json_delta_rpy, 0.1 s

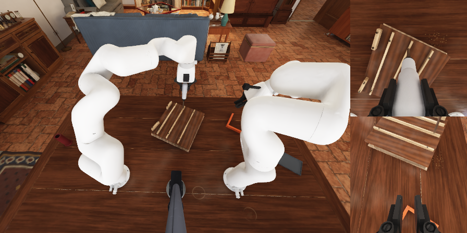R 415 -354 250, 0 64 -77, 100 0 0, 17. L 530 -42 264, 0 0 -100, 0 -100 0, 34. Camera -87 2 799, 59 2 -81, 3 -100 0

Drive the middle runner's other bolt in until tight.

{"left": {"position": {"x": -1.0, "y": -0.3, "z": -0.6}, "grip": 0.00}}
